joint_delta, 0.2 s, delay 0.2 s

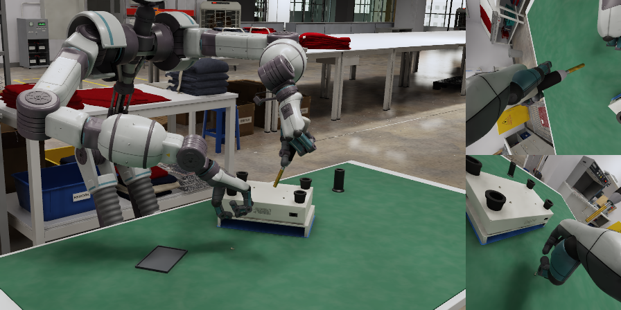R joints 78 54 -76 96 86 -40 -25, 725 -200 88, 6 5 -100, 53 84 8, 0, tips 24 45 133, 27 72 135, 9 54 92. L joints 111 12 -95 73 57 -65 -7, 907 -72 305, 41 53 -74, -50 81 30, 0, tips 85 -118 98, 31 -49 98, 7 -50 89. Torso joints 500. Base. Camera 1757 -1418 715, -63 73 -26, 75 66 3

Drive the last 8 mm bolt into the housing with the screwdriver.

R513490475509351457776501t500500500i500499500m500500500 L498500501498503501498500t498500501i501499493m501499493 T501 B500500500
